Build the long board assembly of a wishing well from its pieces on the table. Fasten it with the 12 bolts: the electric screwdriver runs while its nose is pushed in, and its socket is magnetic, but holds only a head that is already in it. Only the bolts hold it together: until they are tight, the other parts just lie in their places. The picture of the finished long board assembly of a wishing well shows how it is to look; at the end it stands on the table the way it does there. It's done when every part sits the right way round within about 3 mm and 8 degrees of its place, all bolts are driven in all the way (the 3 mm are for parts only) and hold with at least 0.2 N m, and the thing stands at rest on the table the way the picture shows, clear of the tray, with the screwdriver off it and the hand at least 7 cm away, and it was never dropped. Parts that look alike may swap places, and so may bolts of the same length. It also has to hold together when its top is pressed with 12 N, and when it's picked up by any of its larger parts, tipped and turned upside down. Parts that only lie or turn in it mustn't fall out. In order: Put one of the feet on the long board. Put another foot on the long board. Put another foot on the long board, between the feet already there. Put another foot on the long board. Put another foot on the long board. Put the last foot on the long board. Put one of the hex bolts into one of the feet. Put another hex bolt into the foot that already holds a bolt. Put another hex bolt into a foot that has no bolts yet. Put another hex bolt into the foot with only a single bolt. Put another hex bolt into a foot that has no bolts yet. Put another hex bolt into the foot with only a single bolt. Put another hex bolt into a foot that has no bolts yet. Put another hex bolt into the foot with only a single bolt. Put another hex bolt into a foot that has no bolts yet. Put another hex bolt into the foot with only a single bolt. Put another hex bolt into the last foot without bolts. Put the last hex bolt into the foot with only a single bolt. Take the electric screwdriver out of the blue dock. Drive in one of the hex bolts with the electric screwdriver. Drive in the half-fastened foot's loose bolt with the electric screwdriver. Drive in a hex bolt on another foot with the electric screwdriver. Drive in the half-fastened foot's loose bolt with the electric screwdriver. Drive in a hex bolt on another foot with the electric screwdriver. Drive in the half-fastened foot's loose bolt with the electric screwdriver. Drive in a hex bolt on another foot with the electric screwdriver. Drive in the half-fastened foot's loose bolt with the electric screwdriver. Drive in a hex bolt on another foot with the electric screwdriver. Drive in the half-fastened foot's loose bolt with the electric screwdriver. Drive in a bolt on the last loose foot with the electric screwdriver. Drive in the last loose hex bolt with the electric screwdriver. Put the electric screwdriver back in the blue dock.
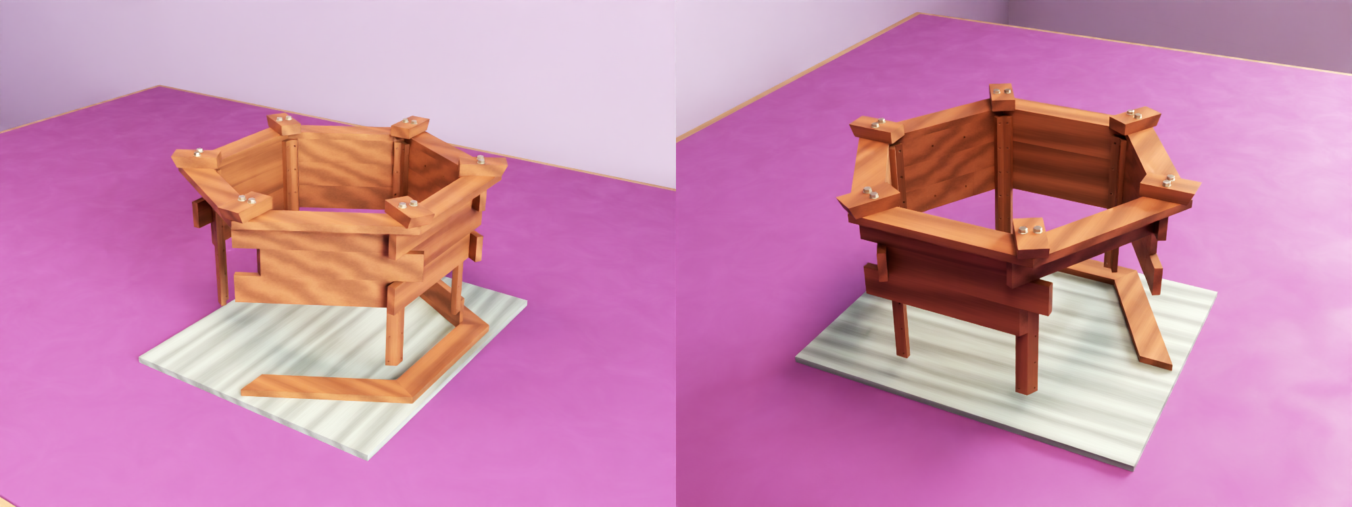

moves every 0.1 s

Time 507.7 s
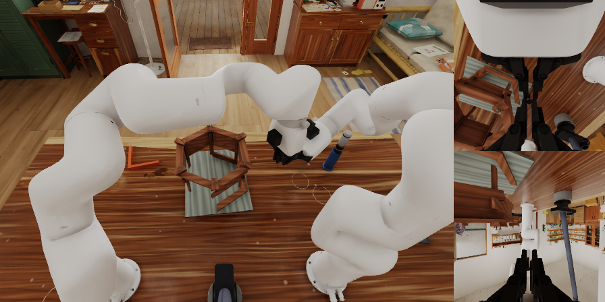C550 R545642360420531449554500416008e584561307 L538635356500600499554499416006e445570306

R510498506 L489494494
R517495510502498500500 L476490494
R523489511505495501500 L462487497
R527482509509490503500 L451487505
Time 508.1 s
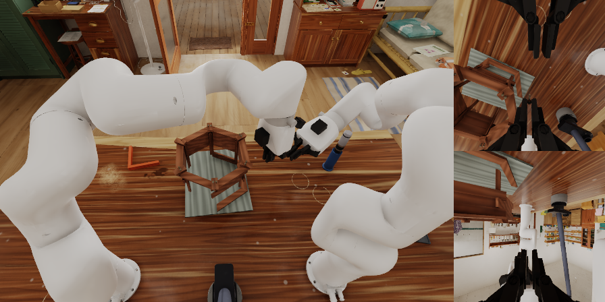C550 R552639364422532447558504418008e586562310 L527630355501600500554500416006e437565301

R531477505512486503500 L446490511
R534478502513485503500 L445494517
R537482498513485503500 L448495519
R540486494513484504500 L447498522
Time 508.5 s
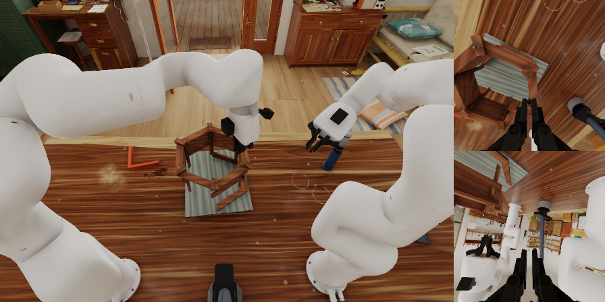C550 R566630364432540439572521434008e588563311 L505628361501600500554499416006e425560292

R541489492513484504500e508501499 L448500523
R542493490513484503500 L447502525
R541495490513485503500 L448503525
R540497490513484503500 L449505526
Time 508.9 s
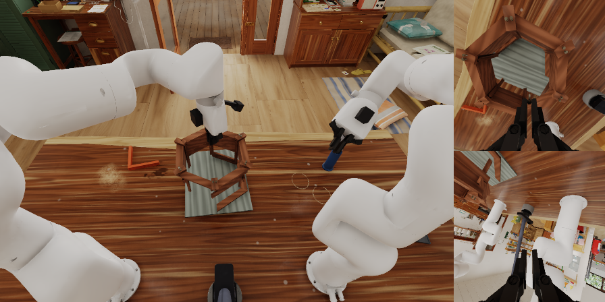C550 R583627360443549434582536456008e590563311 L483629371501600499554499416006e419559287

R542499489513484503500 L450506528
R541501489514484503500 L452509528
R541503488514484503500 L454513528
R539505489513484503500 L455517528
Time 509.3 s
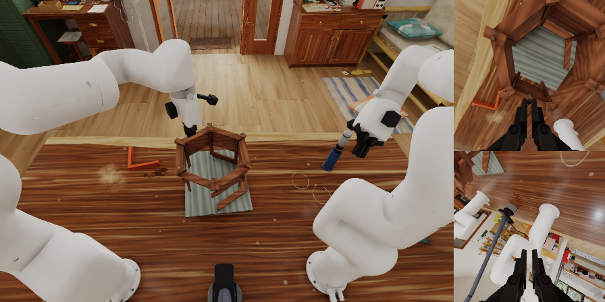C550 R600628356455559433587546483008e590562308 L464633383501600499554499416006e417559287

R540507488513484503500 L458524526
R541509488514485503500 L468529520
R540511487514485503500 L482529512
R539512487513485503500 L492521505
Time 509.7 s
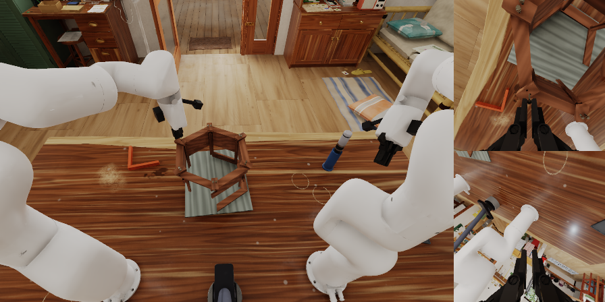C550 R616632351465570437585552510008e589561305 L452644390500600499554499416006e417560291

R538513488514484503500 L498510502
R538514488514484502500
R537516489514484502500
R537518489514485503500
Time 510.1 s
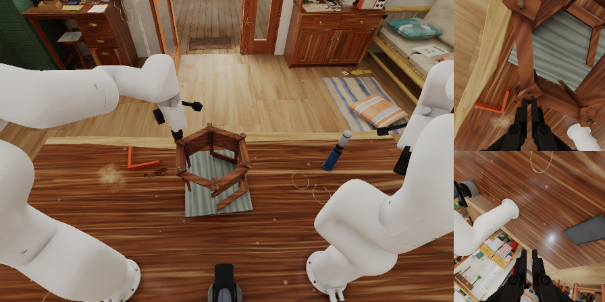C550 R632638346474580445577551538008e587560301 L452645390500600500554499416006e417560292

R536520489514485503500
R534522490514485502500 L500500500
R533524490514485502500
R531525490514485503500
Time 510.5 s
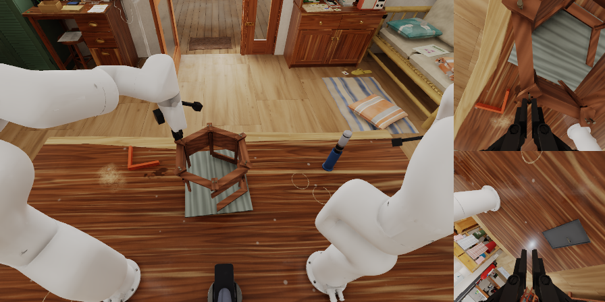C550 R646647342480588456564545562008e587560298 L452645390500600499554499416006e417560292

R531527490514485503500
R530528491514485503500
R529530491515485503500
R528530492515485502500
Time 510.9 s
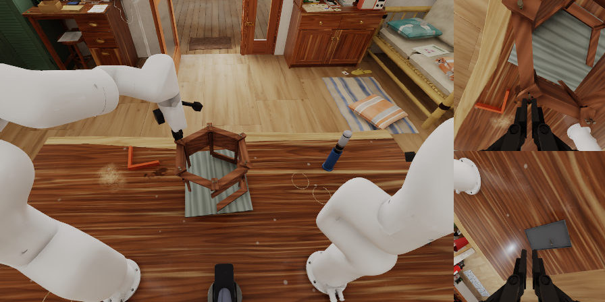C550 R658658338483594470547534581008e589560297 L452645390500600499554499416006e417560292

R527532491515486503500
R525533494514485503500
R524534493514486503500
R522535495514485502500
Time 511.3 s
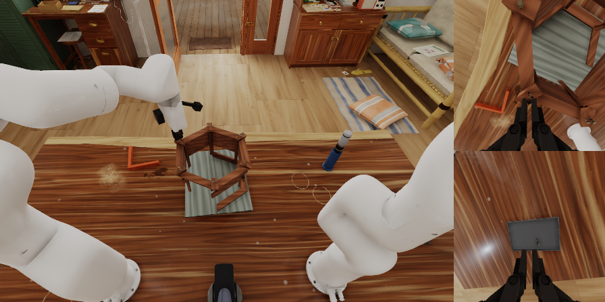C550 R669671335483597485527519594008e595561299 L452645390500600500554499416006e417560292

R522535494514486502500
R518534496513487503500
R515529497512489502500
R510522498509492501500e518507499
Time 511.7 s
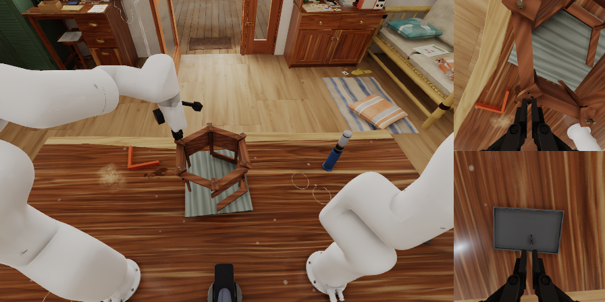C550 R676684333480598499509503600008e605565302 L452645390500600500554499416006e417560292

R505513500505495500500
R502507500
R501501501501500500500
hold
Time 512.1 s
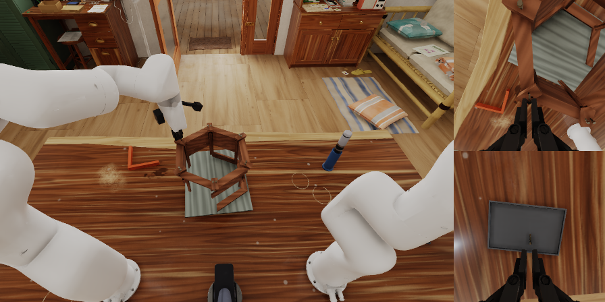C550 R677686333480598501506500600008e608566301 L452645390500600499554499416006e417560292

hold
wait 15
R498502500 L500501500
R496503501500499500500 L499501500
R491507502 L499502500
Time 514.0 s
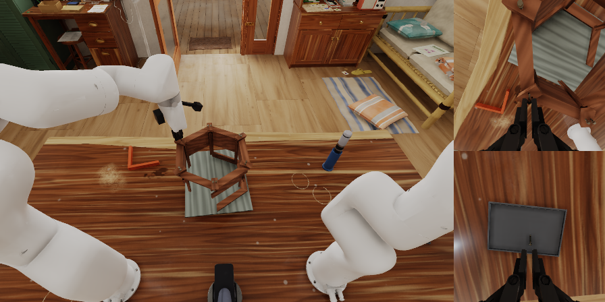C550 R676687333480598501506500600008e608566301 L452646390500600499554499416006e417560292

R488509502500498500500 L499502501
R485515501500497500500 L499503501
R486516502500497500500 L499503500
R490515502 L500503500
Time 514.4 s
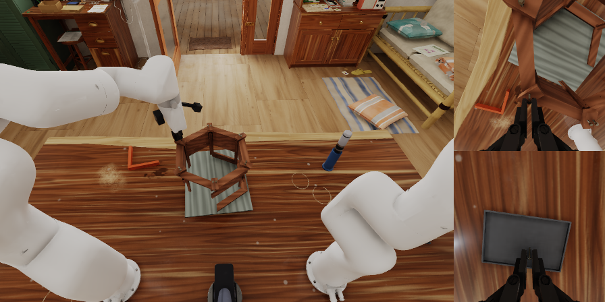C550 R671692334480598500503500600008e608566302 L452647390500600499554499416006e417560292

R495512501
R499508500 L500502500
R500505500 L500501500
R500502500
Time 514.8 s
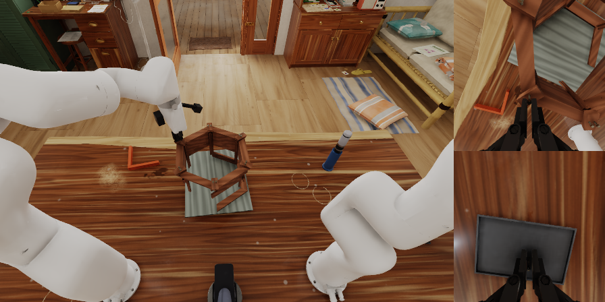C550 R670695334480598500502500600008e609567303 L452647390500600499554499416006e417560293

R500502499 L500500500
R500502499500500500495
hold
hold
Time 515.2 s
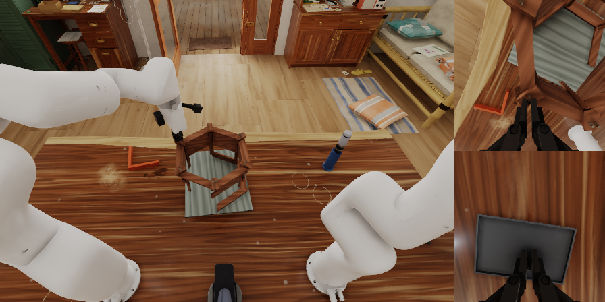C550 R670695334480598500502500600007e609567303 L452647390500600499554499416006e417560292

hold
hold
hold
hold
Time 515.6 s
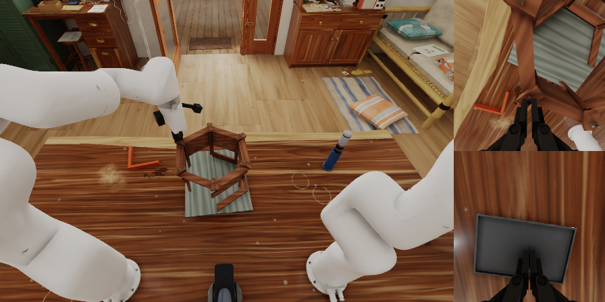C550 R670695334480598500502500600002e609567303 L452647390500600499554499416006e417560292

hold
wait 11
R499500499
R499496499 L500501500
R499488499499501500500 L500503500
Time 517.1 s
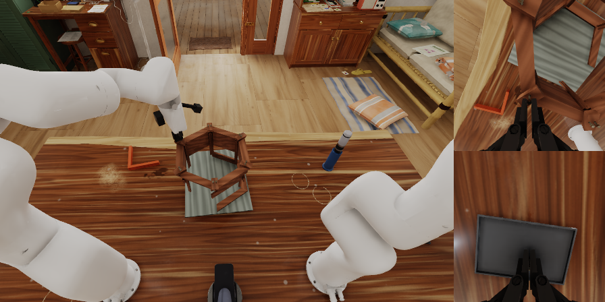C550 R669695334479598500502500600001e609566302 L452647390500600500554499416006e417560292

R501476500497503499500 L500505500
R499468500494507498500 L500505500
R497462499490511497500 L500503500
R494460499487514497500 L500502500
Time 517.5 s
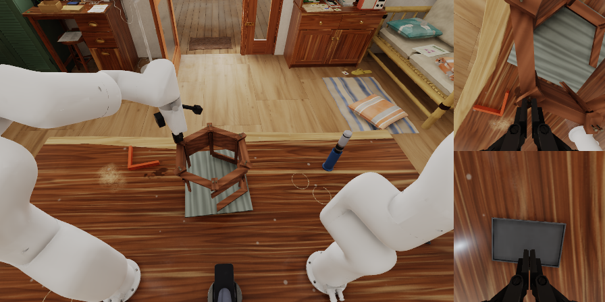C550 R669683334482598495512508599001e601563300 L452649390500600499554499416006e418560293

R491459501486515497500
R488461503486514497500 L500501500500500500515
R485461505486515497500 L500501500500500500505
R483462507486515497500
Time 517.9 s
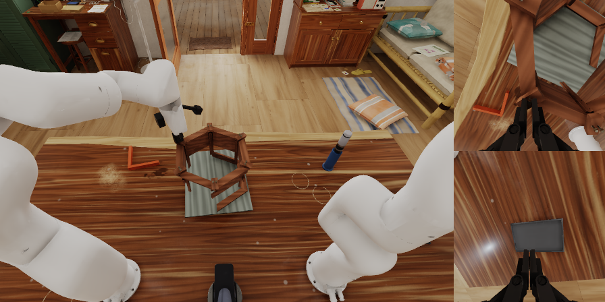C550 R664667335485597480533524591001e592561297 L452649390500600499554499416011e418560293

R480463507486515497500
R478465508486515497500
R475468509486515497500
R473470510486515498500
